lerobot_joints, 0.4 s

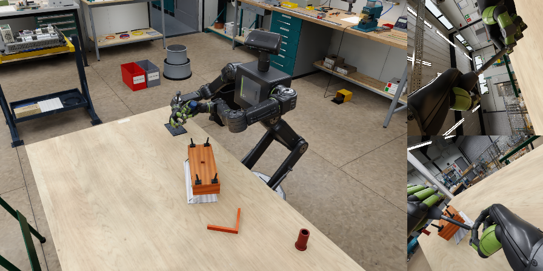R joints 7 44 -11 103 113 -49 13, 440 -160 118, -17 96 -23, 98 18 -1, 0, tips 19 40 106, 20 52 108, 7 45 63, -10 43 57, -22 42 52. L joints 85 3 -107 114 -13 -99 34, 480 -86 223, 92 34 -19, -38 87 -31, 0, tips 16 -45 123, 16 -55 123, 6 -42 80, -10 -38 77, -22 -37 74. Torso joints 350. Base. Camera 1193 1204 1103, -45 -69 -56, -84 54 2
{"right_j1.pos": 6.8, "right_j2.pos": 44.0, "right_j3.pos": -10.8, "right_j4.pos": 102.9, "right_j5.pos": 112.9, "right_j6.pos": -49.3, "right_j7.pos": 13.3, "right_grip.pos": 0, "right_thumb_x.pos": 18.6, "right_thumb_y.pos": 40.3, "right_thumb_z.pos": 106.3, "right_index_x.pos": 19.7, "right_index_y.pos": 52.1, "right_index_z.pos": 107.6, "right_middle_x.pos": 6.5, "right_middle_y.pos": 45.3, "right_middle_z.pos": 63.3, "right_ring_x.pos": -10.4, "right_ring_y.pos": 42.7, "right_ring_z.pos": 56.8, "right_little_x.pos": -22.1, "right_little_y.pos": 41.8, "right_little_z.pos": 51.6, "left_j1.pos": 84.6, "left_j2.pos": 2.9, "left_j3.pos": -106.7, "left_j4.pos": 114.3, "left_j5.pos": -12.6, "left_j6.pos": -98.8, "left_j7.pos": 34.1, "left_grip.pos": 0, "left_thumb_x.pos": 15.8, "left_thumb_y.pos": -44.7, "left_thumb_z.pos": 123.1, "left_index_x.pos": 16.5, "left_index_y.pos": -54.6, "left_index_z.pos": 123.5, "left_middle_x.pos": 5.9, "left_middle_y.pos": -42.1, "left_middle_z.pos": 79.6, "left_ring_x.pos": -9.6, "left_ring_y.pos": -38.3, "left_ring_z.pos": 76.7, "left_little_x.pos": -21.5, "left_little_y.pos": -36.7, "left_little_z.pos": 74.5, "t1.pos": 350.5, "forward.pos": 0.0, "left.pos": 0.0, "turn_left.pos": 0.0}

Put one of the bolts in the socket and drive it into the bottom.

{"right_j1.pos": 6.8, "right_j2.pos": 44.3, "right_j3.pos": -10.8, "right_j4.pos": 103.7, "right_j5.pos": 112.6, "right_j6.pos": -48.9, "right_j7.pos": 14.1, "right_grip.pos": 0, "right_thumb_x.pos": 20.5, "right_thumb_y.pos": 53.9, "right_thumb_z.pos": 98.2, "right_index_x.pos": 21.5, "right_index_y.pos": 39.9, "right_index_z.pos": 98.5, "right_middle_x.pos": 6.5, "right_middle_y.pos": 45.5, "right_middle_z.pos": 63.2, "right_ring_x.pos": -10.8, "right_ring_y.pos": 42.8, "right_ring_z.pos": 56.6, "right_little_x.pos": -22.0, "right_little_y.pos": 41.8, "right_little_z.pos": 50.7, "left_j1.pos": 84.6, "left_j2.pos": 2.9, "left_j3.pos": -106.4, "left_j4.pos": 114.4, "left_j5.pos": -12.3, "left_j6.pos": -98.8, "left_j7.pos": 34.0, "left_grip.pos": 0, "left_thumb_x.pos": 17.5, "left_thumb_y.pos": -55.7, "left_thumb_z.pos": 118.1, "left_index_x.pos": 18.1, "left_index_y.pos": -43.2, "left_index_z.pos": 118.8, "left_middle_x.pos": 5.9, "left_middle_y.pos": -43.3, "left_middle_z.pos": 73.9, "left_ring_x.pos": -9.7, "left_ring_y.pos": -40.5, "left_ring_z.pos": 65.8, "left_little_x.pos": -20.7, "left_little_y.pos": -38.8, "left_little_z.pos": 59.6, "t1.pos": 350.5, "forward.pos": 0.0, "left.pos": 0.1, "turn_left.pos": 0.0}
